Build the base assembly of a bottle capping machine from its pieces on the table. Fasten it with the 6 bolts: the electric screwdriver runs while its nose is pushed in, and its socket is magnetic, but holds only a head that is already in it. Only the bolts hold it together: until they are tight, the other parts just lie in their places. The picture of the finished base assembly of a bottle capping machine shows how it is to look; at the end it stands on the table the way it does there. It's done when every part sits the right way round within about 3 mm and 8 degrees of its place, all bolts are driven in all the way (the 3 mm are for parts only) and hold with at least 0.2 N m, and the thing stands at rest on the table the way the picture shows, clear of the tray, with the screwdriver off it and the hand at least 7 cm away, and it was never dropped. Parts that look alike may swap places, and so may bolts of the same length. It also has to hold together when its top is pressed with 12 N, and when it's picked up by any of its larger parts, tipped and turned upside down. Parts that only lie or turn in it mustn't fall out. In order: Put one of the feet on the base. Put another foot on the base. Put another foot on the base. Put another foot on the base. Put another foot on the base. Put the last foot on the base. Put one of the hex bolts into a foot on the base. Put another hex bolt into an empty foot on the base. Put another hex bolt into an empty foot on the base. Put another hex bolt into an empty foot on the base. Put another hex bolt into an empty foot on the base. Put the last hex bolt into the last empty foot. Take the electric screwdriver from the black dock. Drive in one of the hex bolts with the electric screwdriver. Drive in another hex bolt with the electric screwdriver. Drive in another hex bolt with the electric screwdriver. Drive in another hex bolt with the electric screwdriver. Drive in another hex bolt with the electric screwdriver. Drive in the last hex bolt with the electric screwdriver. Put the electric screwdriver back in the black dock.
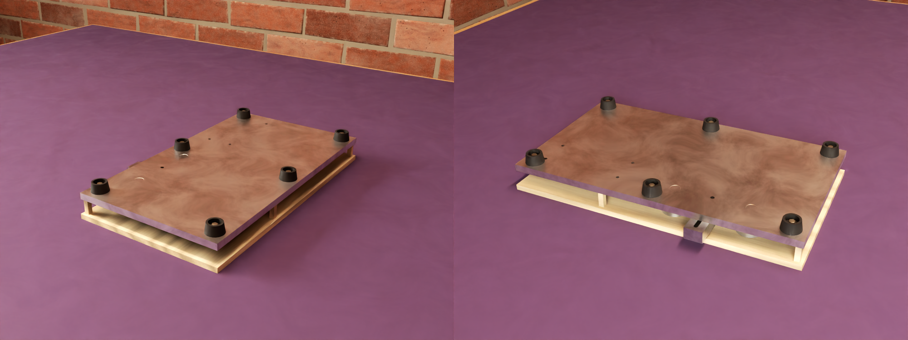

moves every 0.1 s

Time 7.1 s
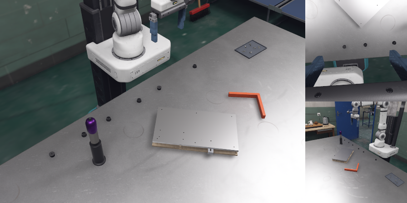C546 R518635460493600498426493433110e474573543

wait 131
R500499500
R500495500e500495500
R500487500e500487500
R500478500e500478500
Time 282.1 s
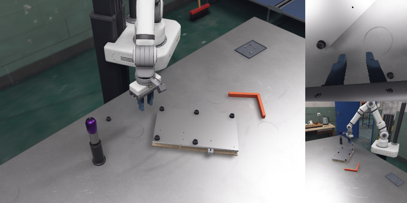C546 R499702441492600498427493432032e497574502

R498496501
R492491501500502500500
R484488502500504500500
R471488503500506500500
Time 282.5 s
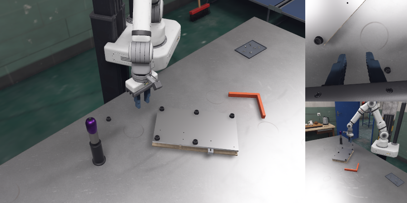C546 R496699442492600499426493434032e496572504

R461491505500508500500
R455499506500509500500
R454507508500510500500
R456517508500510500500
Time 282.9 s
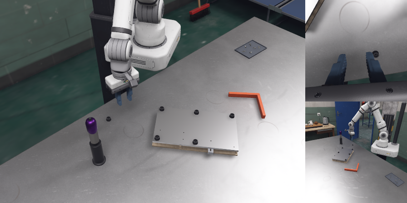C546 R477699444493600499417494444032e488572506

R459524507500509500500
R465531505500507501500
R471537503500506501500
R480537502500504501500
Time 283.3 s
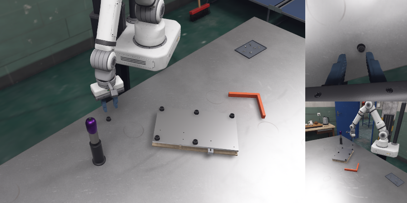C546 R463712445493600500412494453032e480578499

R487534501500503500500
R493527501
R496521501
R498513500
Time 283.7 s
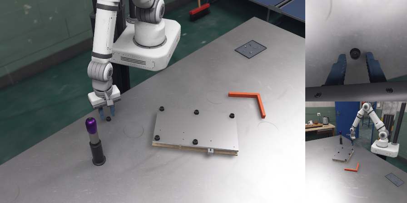C546 R461721446493600500411494454032e475584492

R500508500
hold
hold
hold
hold
R500500500
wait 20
R501501500
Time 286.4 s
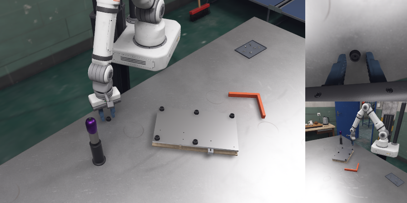C546 R461723446493600500411494454032e474585491

R501503500
R502506500
R501506500
R501504501500500500496
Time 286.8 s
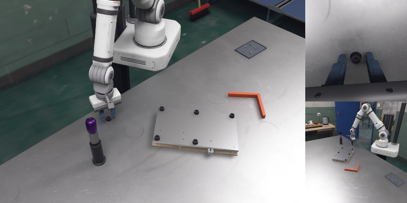C546 R461725445493600500411494454032e474586489

hold
R500500500500500500496
R500500499500500500496
hold
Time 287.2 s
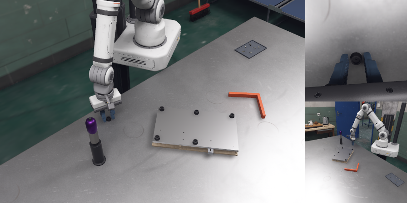C546 R461726446493600500411493454024e474587489

R500500500500500500496
hold
R500500500500500500496
hold
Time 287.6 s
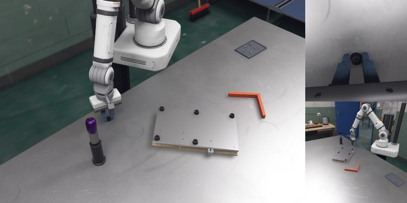C546 R461726446493600500411493454019e474587489

R500500500500500500496
hold
R500500500500500500496
R500500500500500500505
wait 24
R500499500
R501497500
R503492499
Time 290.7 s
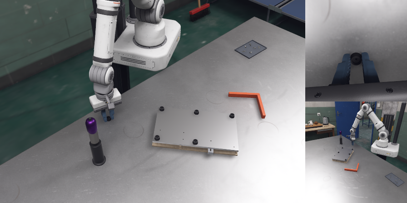C546 R461725445493600500411493454018e474586489

R508484497500499500500
R516476495500497500500
R526470492500495500500
R535469489500493500500
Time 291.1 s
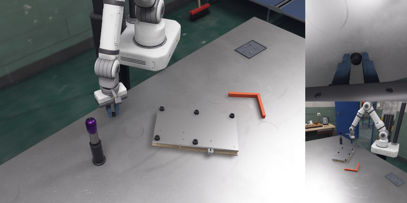C546 R469715443492600500414493450018e479581494

R541473486500492500500
R545479484500491500500
R547483483500491499500
R549486482500491499500
